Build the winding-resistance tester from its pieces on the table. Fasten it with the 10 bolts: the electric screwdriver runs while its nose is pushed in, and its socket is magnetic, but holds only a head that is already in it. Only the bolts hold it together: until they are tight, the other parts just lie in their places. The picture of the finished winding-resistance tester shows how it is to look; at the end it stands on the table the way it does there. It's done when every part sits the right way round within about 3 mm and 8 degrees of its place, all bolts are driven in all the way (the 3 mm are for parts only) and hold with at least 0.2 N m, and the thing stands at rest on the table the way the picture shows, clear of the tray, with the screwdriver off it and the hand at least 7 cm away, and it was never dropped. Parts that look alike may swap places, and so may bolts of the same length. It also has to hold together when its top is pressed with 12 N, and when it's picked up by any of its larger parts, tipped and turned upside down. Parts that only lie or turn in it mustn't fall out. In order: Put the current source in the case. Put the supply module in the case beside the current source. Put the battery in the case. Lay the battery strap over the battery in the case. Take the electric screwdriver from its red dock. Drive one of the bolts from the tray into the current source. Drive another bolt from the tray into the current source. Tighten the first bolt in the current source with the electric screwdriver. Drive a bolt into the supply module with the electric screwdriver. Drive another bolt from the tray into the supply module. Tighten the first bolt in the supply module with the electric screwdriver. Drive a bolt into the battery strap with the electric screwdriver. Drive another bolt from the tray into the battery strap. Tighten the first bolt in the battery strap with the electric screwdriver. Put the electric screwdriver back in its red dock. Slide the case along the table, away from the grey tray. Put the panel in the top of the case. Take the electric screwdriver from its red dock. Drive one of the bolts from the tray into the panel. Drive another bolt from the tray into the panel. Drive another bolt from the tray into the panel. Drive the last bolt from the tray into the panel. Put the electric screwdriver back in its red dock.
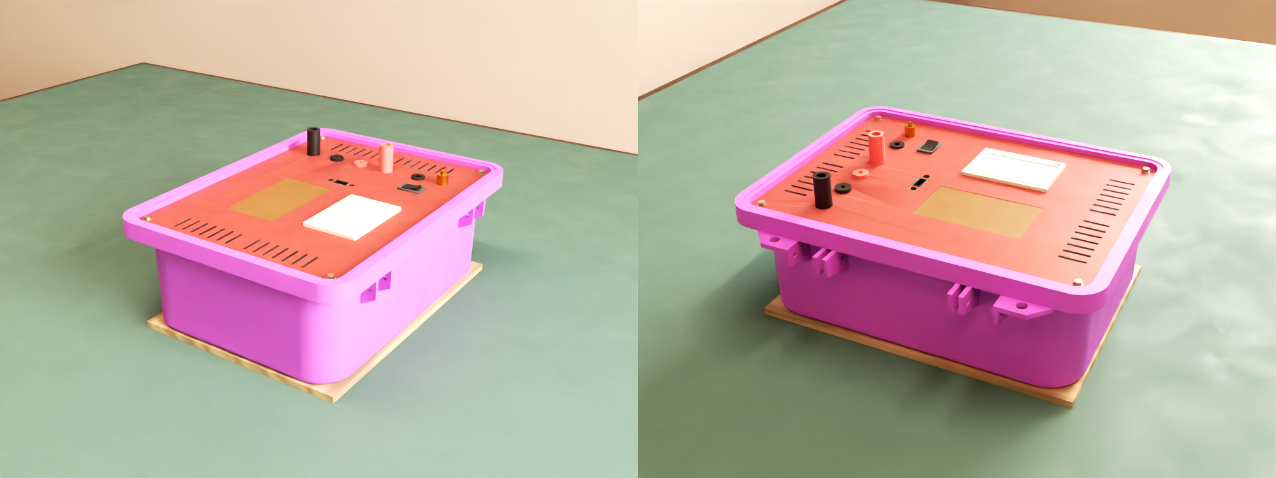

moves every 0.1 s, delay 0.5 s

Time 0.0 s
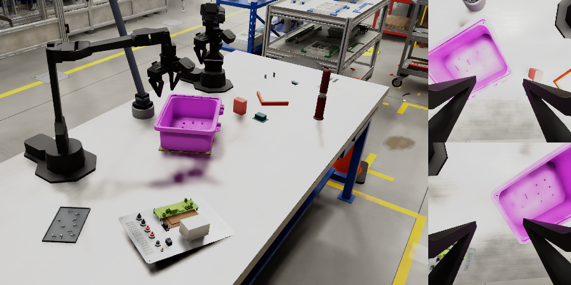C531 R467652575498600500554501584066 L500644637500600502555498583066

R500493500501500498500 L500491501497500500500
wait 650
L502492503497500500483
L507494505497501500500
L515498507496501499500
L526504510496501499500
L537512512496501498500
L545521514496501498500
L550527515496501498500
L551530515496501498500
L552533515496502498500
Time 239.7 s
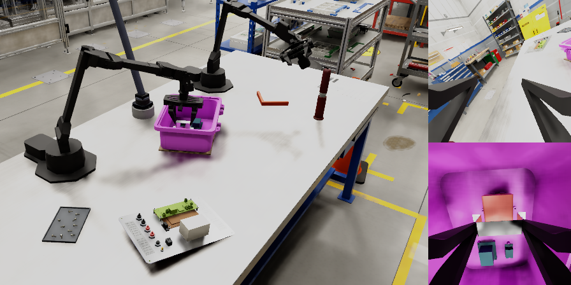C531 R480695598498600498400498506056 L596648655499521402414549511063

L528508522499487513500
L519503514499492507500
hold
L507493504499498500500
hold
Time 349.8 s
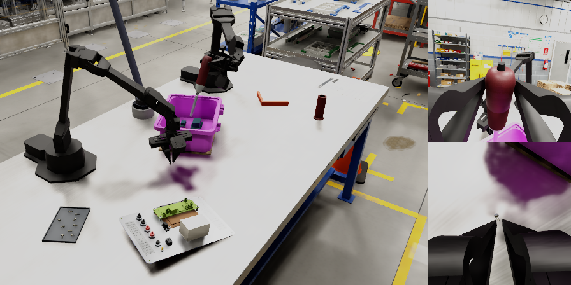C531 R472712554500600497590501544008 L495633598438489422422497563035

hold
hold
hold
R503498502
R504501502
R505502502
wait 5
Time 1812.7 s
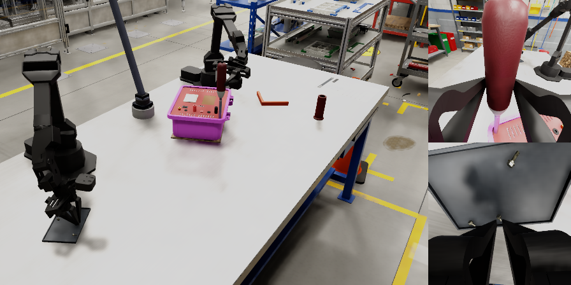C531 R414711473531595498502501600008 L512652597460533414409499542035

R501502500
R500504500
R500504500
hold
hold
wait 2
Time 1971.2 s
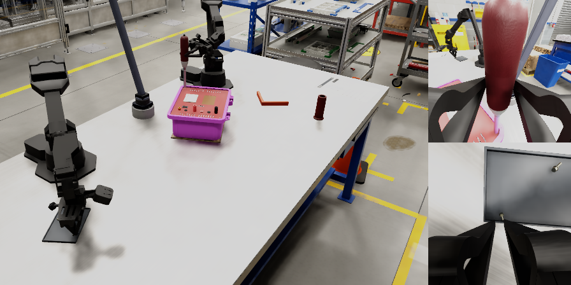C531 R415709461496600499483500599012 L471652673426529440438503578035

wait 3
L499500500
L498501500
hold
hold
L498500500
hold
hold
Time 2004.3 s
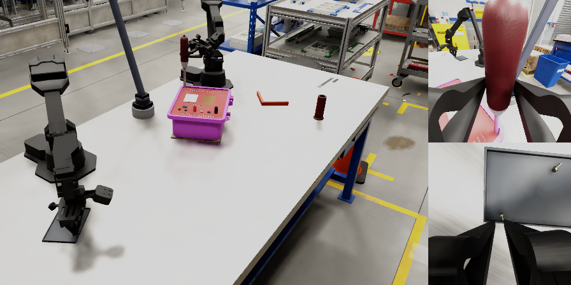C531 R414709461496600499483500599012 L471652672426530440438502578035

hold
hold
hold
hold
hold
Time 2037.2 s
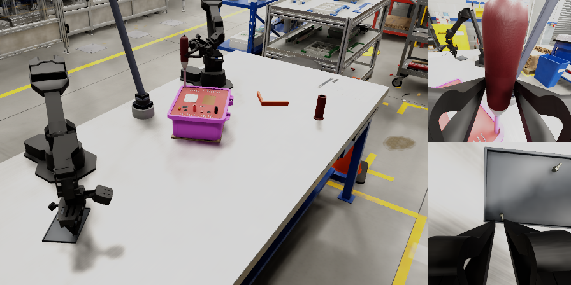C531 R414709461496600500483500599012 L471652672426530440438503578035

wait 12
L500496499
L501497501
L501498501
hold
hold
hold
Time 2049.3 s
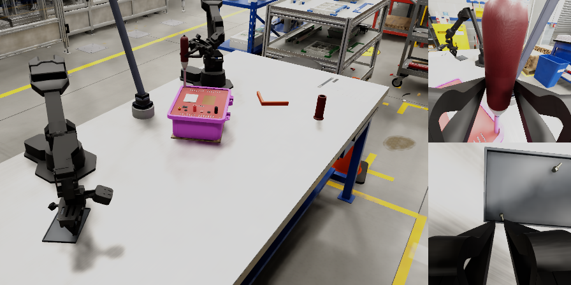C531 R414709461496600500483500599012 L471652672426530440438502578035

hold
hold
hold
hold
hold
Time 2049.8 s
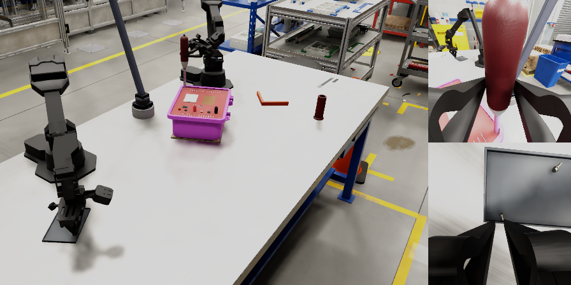C531 R414709461496600500483500599012 L471652673425530440438503578035

hold
hold
hold
hold
hold
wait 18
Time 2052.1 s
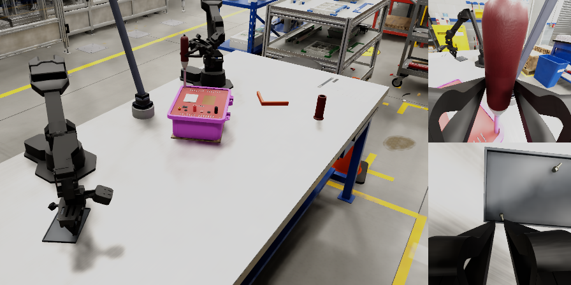C531 R414709461496600500483500599012 L472652673425529440438503578035

hold
hold
hold
hold
hold
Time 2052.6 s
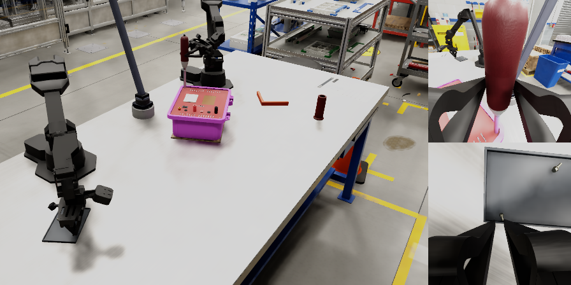C531 R414709461496600500483500599012 L472652673425529440438503578035

hold
hold
hold
hold
hold
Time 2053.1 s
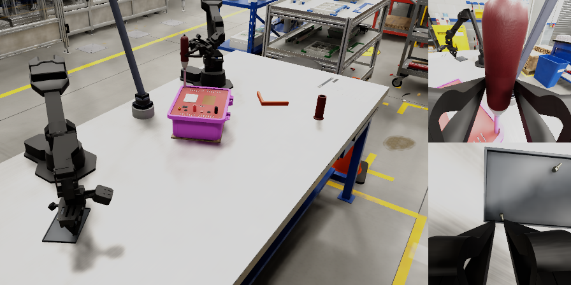C531 R414709461496600500483500599012 L472652673425529440438503578035

hold
hold
hold
hold
hold
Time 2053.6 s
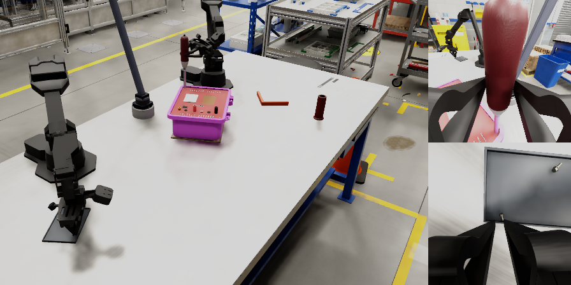C531 R414709461496600500483500599012 L472652673425529440438503578035

hold
hold
hold
hold
hold
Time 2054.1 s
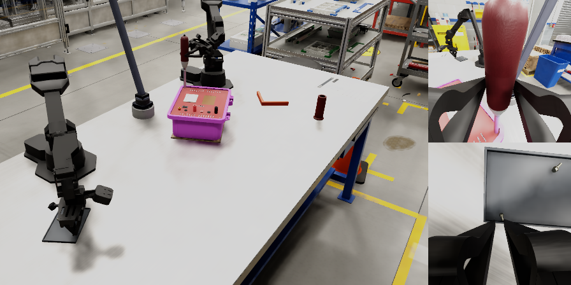C531 R414709461496600500483500599012 L472652673425529440438503578035

hold
hold
hold
hold
hold
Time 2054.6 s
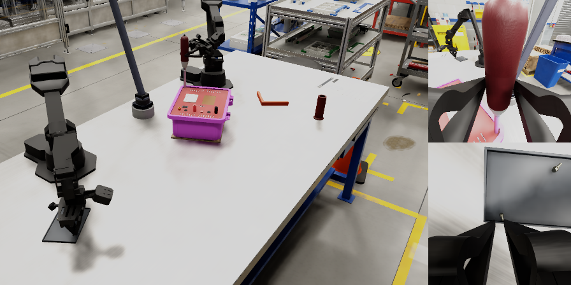C531 R414709461496600500483500599012 L472652673425529440438503578035

hold
hold
hold
hold
hold
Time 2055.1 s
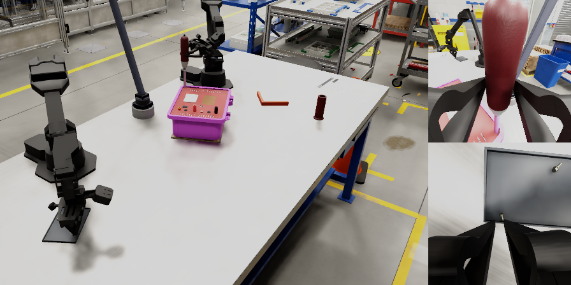C531 R414709461496600500483500599012 L472652673425529440438503578035

hold
hold
hold
hold
hold
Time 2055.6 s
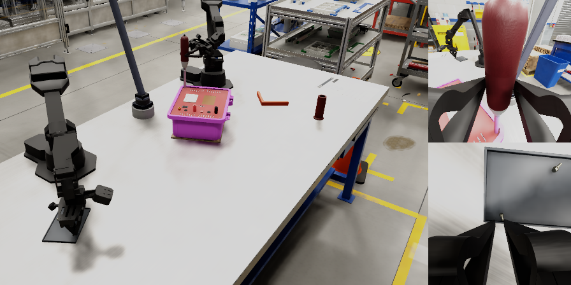C531 R414709461496600500483500599012 L472652673425529440438503578035

hold
hold
hold
hold
hold
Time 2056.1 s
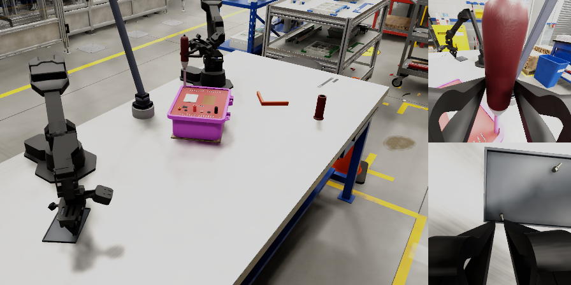C531 R414709461496600500483500599012 L472652673425529440438503578035

hold
hold
hold
hold
hold
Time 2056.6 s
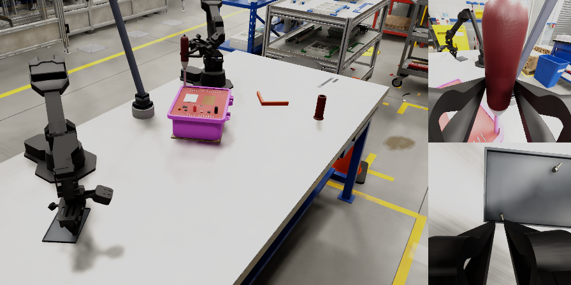C531 R414709461496600500483500599012 L472652673425529440438503578035

hold
hold
hold
L501498499
L501496498
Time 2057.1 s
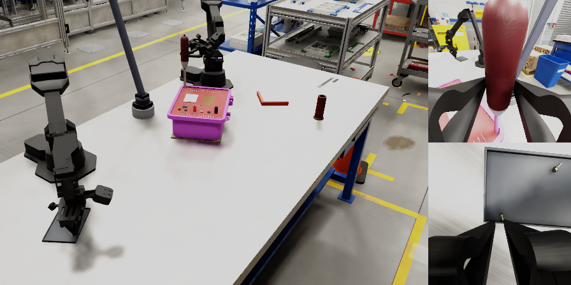C531 R414709461496600500483500599012 L472652673425529440438503578035

L500493496
L500490495
L499490495
hold
hold
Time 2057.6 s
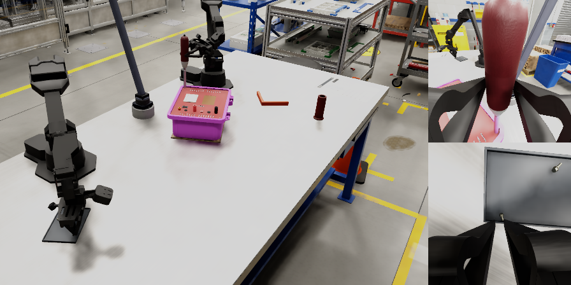C531 R414709461496600500483500599012 L472652673425529440438503578035

hold
hold
hold
hold
hold
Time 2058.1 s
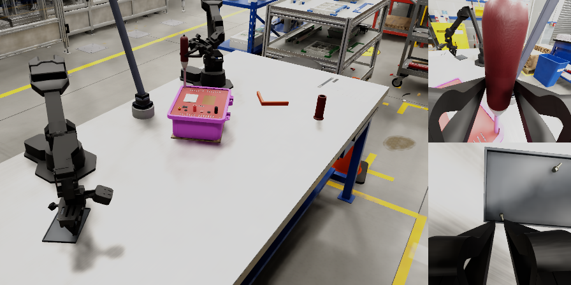C531 R414709461496600500483500599012 L471652672426531440438502578035

hold
hold
hold
hold
hold
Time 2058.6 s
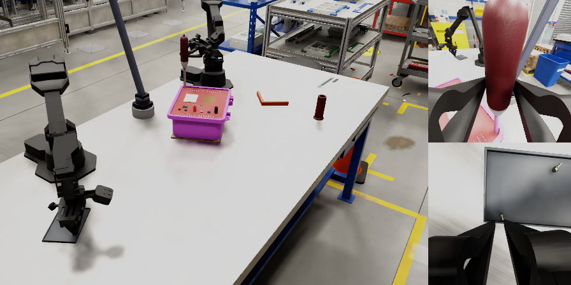C531 R414709461496600500483500599012 L471652672426531440438502578035

hold
hold
hold
hold
hold
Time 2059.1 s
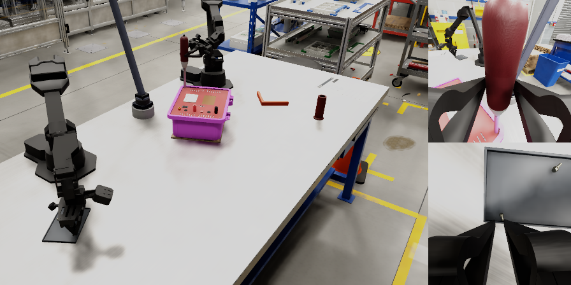C531 R414709461496600500483500599012 L471652672426531441438502578035

hold
hold
hold
hold
hold
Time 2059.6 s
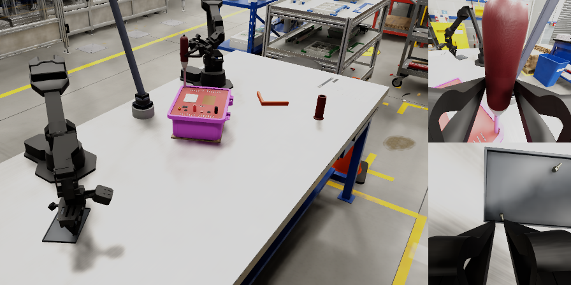C531 R414709461496600500483500599012 L471652672426531441438502578035

hold
hold
hold
hold
hold
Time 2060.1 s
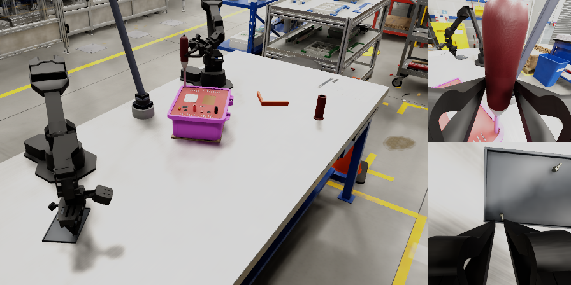C531 R414709461496600500483500599012 L471652672426531441438502578035

hold
hold
hold
hold
hold
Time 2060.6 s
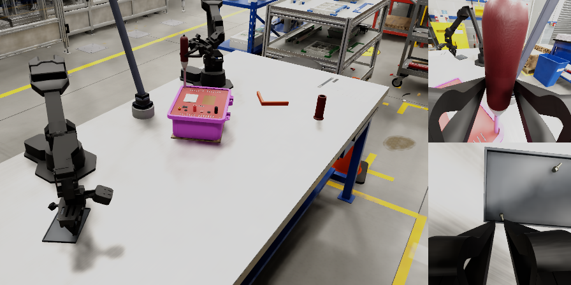C531 R414709461496600500483500599012 L471652672426531441438502578035

hold
hold
hold
hold
hold
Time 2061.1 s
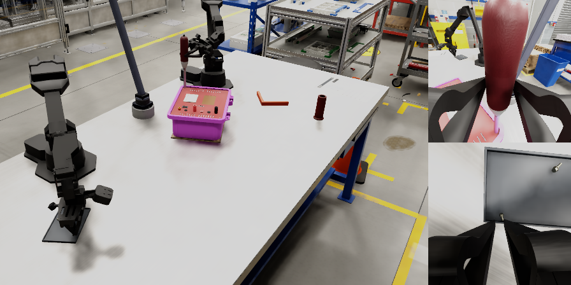C531 R414709461496600500483500599012 L471652672426531441438502578035

hold
hold
hold
hold
hold
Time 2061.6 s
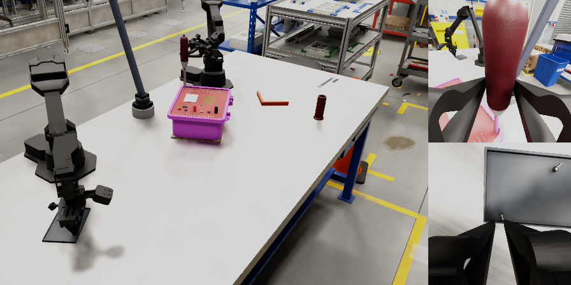C531 R414709461496600500483500599012 L471652672426531441438502578035

hold
hold
hold
hold
hold
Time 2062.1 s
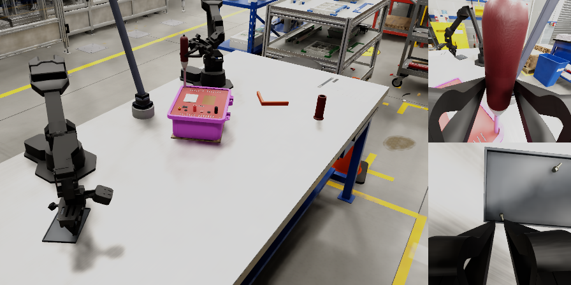C531 R414709461496600500483500599012 L471652672426531441438502578035

hold
hold
hold
hold
hold
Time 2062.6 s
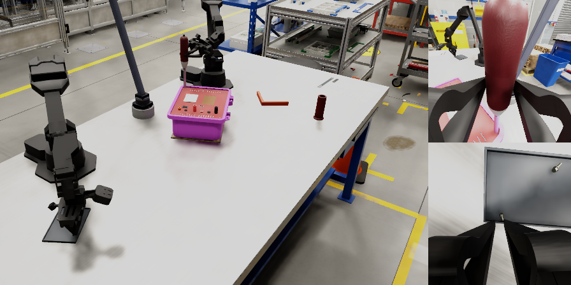C531 R414709461496600500483500599012 L471652672426531441438502578035

hold
hold
hold
hold
hold
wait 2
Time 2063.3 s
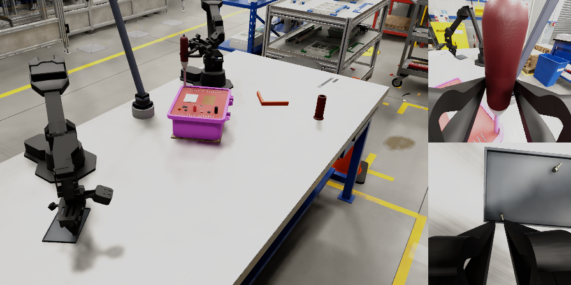C531 R414709461496600500483500599012 L471652672426531441438502578035

hold
hold
hold
hold
hold
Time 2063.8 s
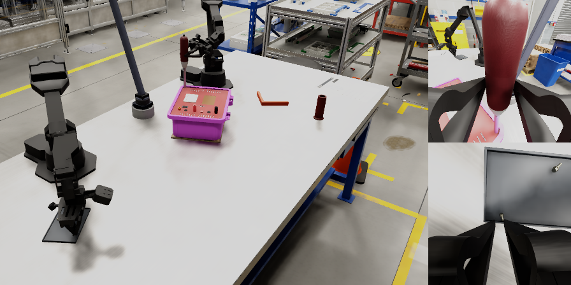C531 R414709461496600500483500599012 L471652672426531441438502578035

hold
hold
hold
hold
hold
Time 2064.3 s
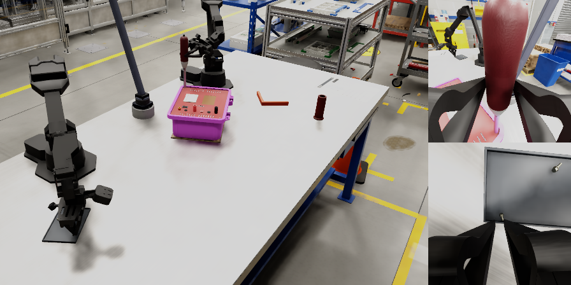C531 R414709461496600500483500599012 L471652672426531441438502578035

hold
hold
hold
hold
L499492499
